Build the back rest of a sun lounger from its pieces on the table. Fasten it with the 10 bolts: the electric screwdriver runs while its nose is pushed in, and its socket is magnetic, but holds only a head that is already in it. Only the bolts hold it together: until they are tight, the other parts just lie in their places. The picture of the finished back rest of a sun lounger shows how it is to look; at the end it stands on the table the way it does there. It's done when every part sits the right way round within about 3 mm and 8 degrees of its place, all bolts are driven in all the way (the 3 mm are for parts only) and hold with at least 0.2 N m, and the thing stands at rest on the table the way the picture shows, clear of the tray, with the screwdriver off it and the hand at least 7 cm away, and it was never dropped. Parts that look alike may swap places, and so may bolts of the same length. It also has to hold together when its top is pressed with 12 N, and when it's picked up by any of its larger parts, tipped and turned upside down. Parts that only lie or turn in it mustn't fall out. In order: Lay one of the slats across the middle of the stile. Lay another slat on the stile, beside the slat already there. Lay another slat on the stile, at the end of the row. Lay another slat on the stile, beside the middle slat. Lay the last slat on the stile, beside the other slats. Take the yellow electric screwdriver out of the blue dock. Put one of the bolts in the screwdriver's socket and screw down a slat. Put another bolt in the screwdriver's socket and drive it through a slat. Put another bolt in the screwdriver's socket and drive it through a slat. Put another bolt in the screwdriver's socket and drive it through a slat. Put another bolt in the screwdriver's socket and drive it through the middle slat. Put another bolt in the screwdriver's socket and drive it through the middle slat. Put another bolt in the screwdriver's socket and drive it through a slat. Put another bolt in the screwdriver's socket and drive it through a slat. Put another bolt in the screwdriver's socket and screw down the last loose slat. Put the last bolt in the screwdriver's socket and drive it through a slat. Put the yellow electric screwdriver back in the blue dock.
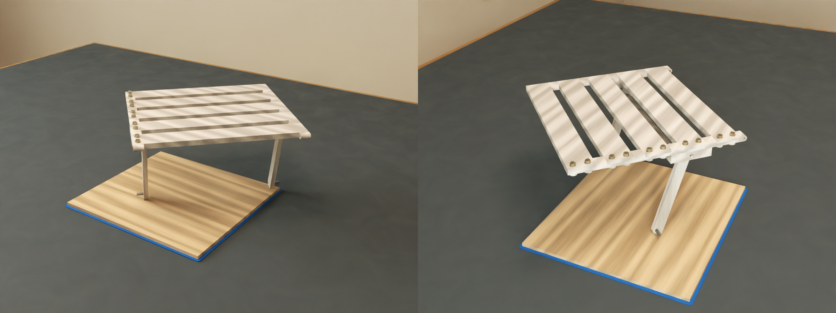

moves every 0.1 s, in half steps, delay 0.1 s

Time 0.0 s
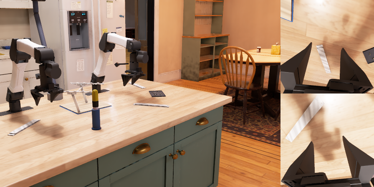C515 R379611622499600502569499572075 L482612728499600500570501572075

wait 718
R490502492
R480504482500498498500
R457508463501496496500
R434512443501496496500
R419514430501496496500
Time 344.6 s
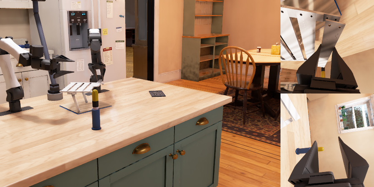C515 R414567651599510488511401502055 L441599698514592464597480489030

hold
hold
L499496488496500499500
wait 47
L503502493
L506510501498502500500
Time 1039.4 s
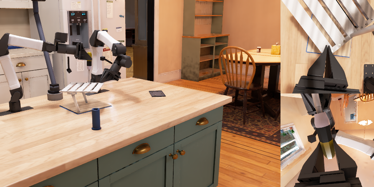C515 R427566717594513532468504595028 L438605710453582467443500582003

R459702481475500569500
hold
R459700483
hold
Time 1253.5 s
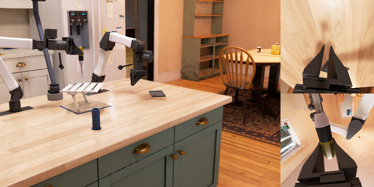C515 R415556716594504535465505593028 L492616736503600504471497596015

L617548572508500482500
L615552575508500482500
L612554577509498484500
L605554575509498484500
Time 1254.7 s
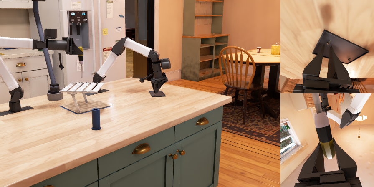C515 R415556716594504535465505593028 L527633760521597513470493595015

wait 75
L505506505
L502514508502500502500
L500524508
L498532509503498503500
L496534509
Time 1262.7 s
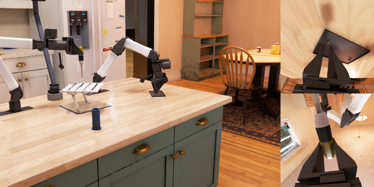C515 R415556716594504535465505593028 L527634760522597513470494595015

L494532510
L496526509503500503500
L495522507
hold
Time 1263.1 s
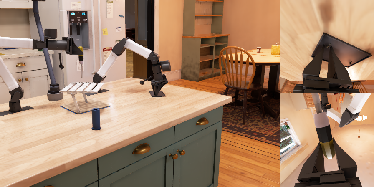C515 R415556716594504535465505593028 L527637761521597513470493595015

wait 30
L495520507
hold
L495520505
L495520503
L494520501501500504500
L494518501501500504485
hold
L496514501501506504500
L495506497500520502500
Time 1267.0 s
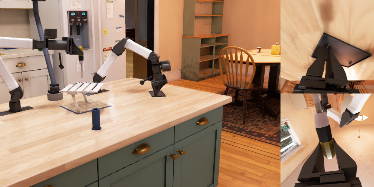C515 R415556716594504535465505593028 L527637760521597513471493595005

L499500494498544502500
L500492490498572502500
L497488488498596502500
L495488489499608504500
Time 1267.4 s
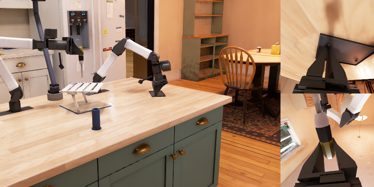C515 R415556716594504535465505593028 L527637760522597507499493600005

L500488490499614504500
L504488489498616502500
L506490488498614502500
L506494488499614504500
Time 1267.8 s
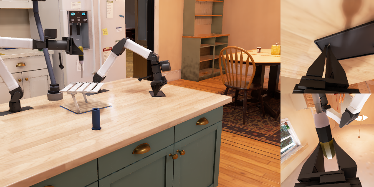C515 R415556716594504535465505593028 L526637759518598493561495579005

L504494489499614504500
L504498489499614506500
L500506492499608506500
L496510493498600509500
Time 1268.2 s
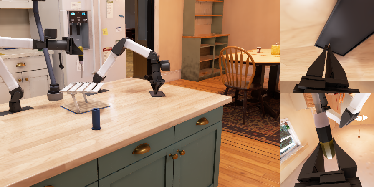C515 R415556716594504535465505593028 L527635758508598484597496523005

L494514493497580507500
L496518491499554504500
L498520492498530502500
L495520495
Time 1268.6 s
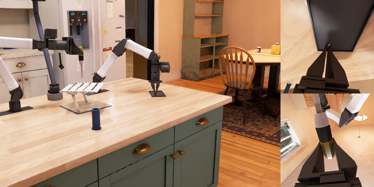C515 R415556716594504535465505593028 L527636757498598483598498479005

hold
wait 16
L493516497499502506514
L491516498499502506510
hold
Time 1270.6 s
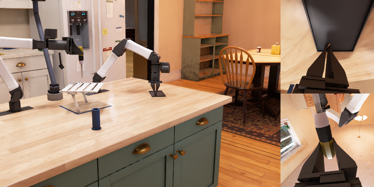C515 R415556716594504535465505593028 L527637757498598482597498477007

hold
L493514497
L493514497501502504500
L493510497
L497498497498502502500
L501482496498500498500
L503470497499490496500
L506458501501476494500
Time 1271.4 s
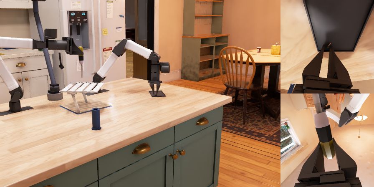C515 R415556716594504535465505593028 L527636757497598482597499477015

L512448506500452492500
L518440506500428490500
L515444505497410488500
L512450508498400490500
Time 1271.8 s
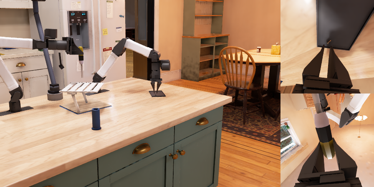C515 R415556716594504535465505593028 L528632758502599483600498501015

L510460508498396490500
L512468510498394490500
L510478510498394490500
L510486508498394492500
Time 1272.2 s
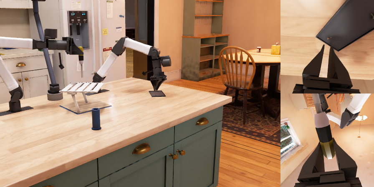C515 R415556716594504535465505593028 L527628759513598489582496557015

L510494508499396494500
L508502508501396494495
L502512510503394497500
L496520509504394499500
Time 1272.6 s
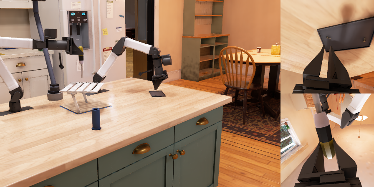C515 R415556716594504535465505593028 L527627761519598501525494597010

L492526510504396499500
L492528510504396499500
L492534510504398501500
L492540510504400501500
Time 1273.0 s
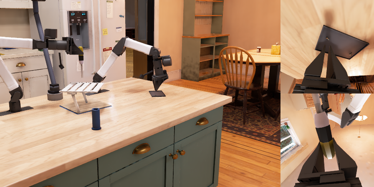C515 R415556716594504535465505593028 L527629761518598513464494593010

L492540510506418501500
L494534510506438501500
L496524509504462501500
L496518509
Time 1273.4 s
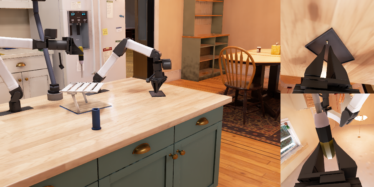C515 R415556716594504535465505593028 L527633761512597520429494570010

hold
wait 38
L494514508
hold
hold
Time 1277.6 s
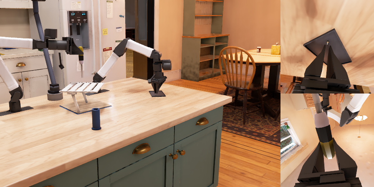C515 R415556716594504535465505593028 L527634761511597521424495564010

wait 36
L495514507
L497520507501496504500
L500526508500496502500
L500530508500496502500
L500530508
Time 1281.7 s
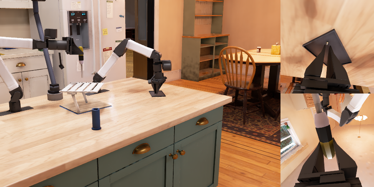C515 R415556716594504535465505593028 L527635762511597521423495564010

L497526507
L497522505
L497520505
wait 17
L495520505
L495520503501500504500
L492520502
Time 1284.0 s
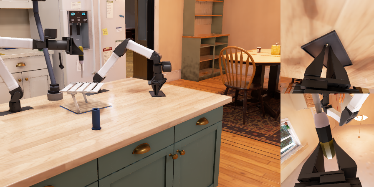C515 R415556716594504535465505593028 L527637762511597521423495564010

L490520502
hold
hold
L491520504501500506490
L492520502
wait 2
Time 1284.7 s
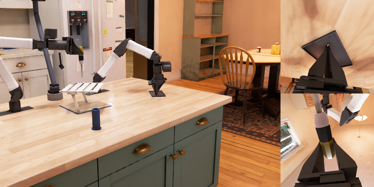C515 R415556716594504535465505593028 L527637762511597521423495564001

hold
L495508503501500504500
L500490502500500502500
L504476501500500500500
L510462500499500496500
L510466498
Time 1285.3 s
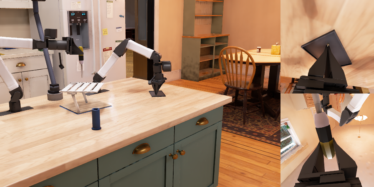C515 R415556716594504535465505593028 L527635762511597521423495564001

L508476498
hold
hold
hold
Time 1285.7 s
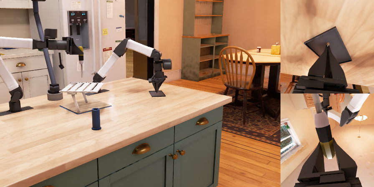C515 R415556716594504535465505593028 L528633762511597521423495564001

L504488501
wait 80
R507452503507502486500 L496488499498500500500
R515444513509506484500 L478484495493502506500
R532438526513510483500 L457478489486502511500
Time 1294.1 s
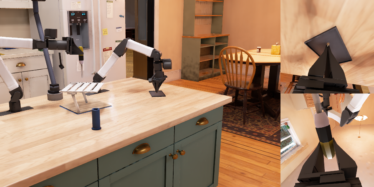C515 R415556717594504535465505593028 L528632762511597521423495564001

R548436540516516482500 L430470479477504517500
R562442548516522482500 L408466474472504523500
R570452546517526484500 L397466470469504525500
R571462543515528484500 L391466469465504528500
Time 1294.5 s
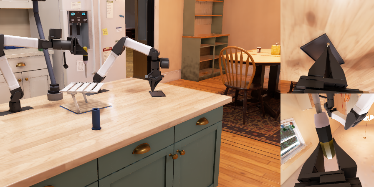C515 R422557721596505527473503596028 L518629758502599510425495566001

R568470538513528485500 L388468466466506530500
R559472534511526485500 L385468462464506531500
R547470526511520485500 L384472460464506531500
R531460520511514483500 L384474460464506531500
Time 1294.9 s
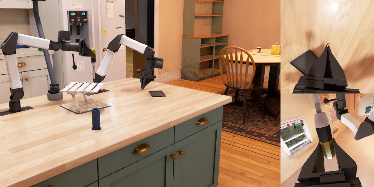C515 R433561727599506510489502599028 L500625752485598490428496569001

R519452512 L381476461466506530500
L378476460466506532500
L376476460464506533500
L383476461464506531500
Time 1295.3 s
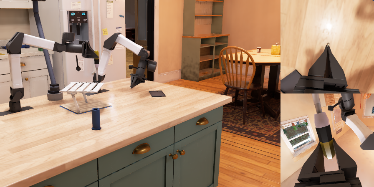C515 R436563729600507505495503600028 L478621744465588469430497572001

L385476462464506531500
L385476462464506531500
L385476464464506531500
L386476466462504531500
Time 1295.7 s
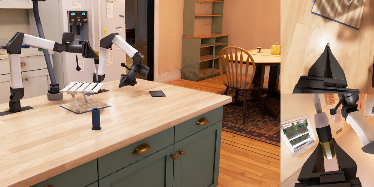C515 R436563729600507505495503600028 L461618738451575455432499574001

L388476468462504531500
L393476469464506531500
L397476470465506528500
L410478475469504525500
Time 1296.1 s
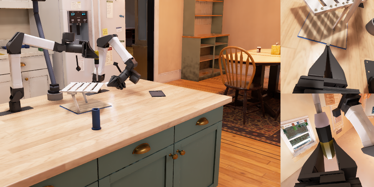C515 R436563729600507505495503600028 L442615733437553443434502575001

L431480483476504520500
L455486490482504512500
hold
hold
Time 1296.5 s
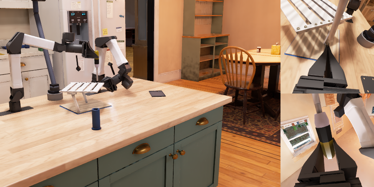C515 R436563729600507505495503600028 L430612729430536438435504576001

L494496499496500501500
hold
hold
hold
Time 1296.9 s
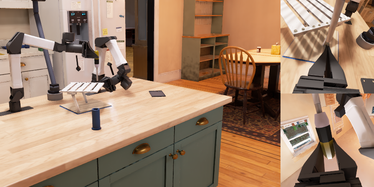C515 R436563729600507505495503600028 L429611729429534438435504576001

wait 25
R505442505
hold
hold
hold
hold
hold
hold
hold
hold
hold
hold
hold
hold
hold
hold
hold
hold
hold
hold
hold
hold
hold
hold
hold
hold
L500496500498500498500
L506494501
R505444505 L508490500499500496500
R505446505 L510488498
R505448505511500485500 L510488498
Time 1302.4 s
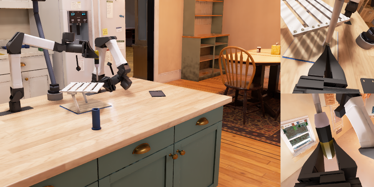C515 R436563729600506505495503600028 L429611729429534438435504576001

R505450503 L508488498
R505456503510500488500 L506488499
R505464505508500488500 L504488499500498500500
R503470503506498490500 L504488499498498500500
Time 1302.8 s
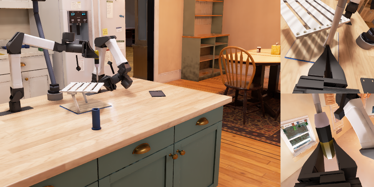C515 R437563729600506505495503600028 L430609729429534438435505576001

R501476496505496493500 L503486497497498503500
R499480496503494493500 L503484497
R499478494503492493500 L503484497
R497482497
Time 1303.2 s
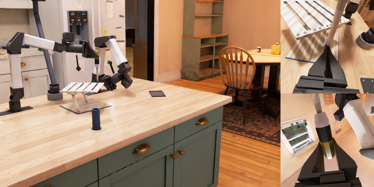C515 R437563729600506506493503600028 L430609729430534438435505576001

R498486502503500495500
R499488504503504497500
R500488502
hold
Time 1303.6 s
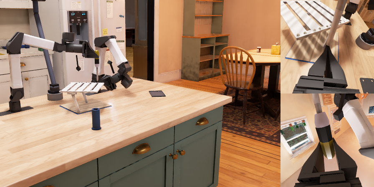C515 R437563729599506508492503600028 L430609729429534438435505576001

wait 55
R503488503
hold
R502490502 L504488499
hold
R505492503 L504488499498498502500
R505492505 L504488499
hold
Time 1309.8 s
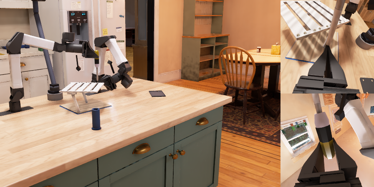C515 R437563729600506507493503600028 L430608729429534438435505576001

hold
hold
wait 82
L504490499498498500515
R503486503 L504490499498498500511
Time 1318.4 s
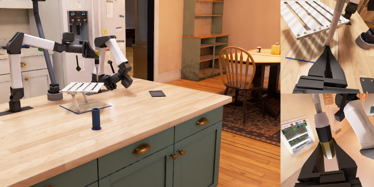C515 R437564729600507507493503600028 L430608729429534438435505576001

R503480503505500493500 L504492499
R503464505506500490500 L504496501
R501448506509500486500 L507496505500500500500
R497430507511498483500 L512494510502502500500
